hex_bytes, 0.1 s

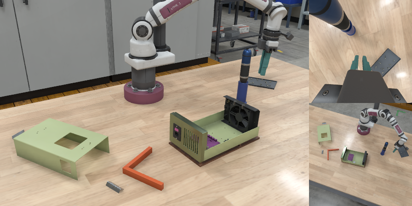R 445 469 1253, -9 100 1, -9 -1 100, 12. Camera 583, 0 44 90, 100 0 0

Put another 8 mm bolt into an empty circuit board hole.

7BC86582F80B7EC711DA4
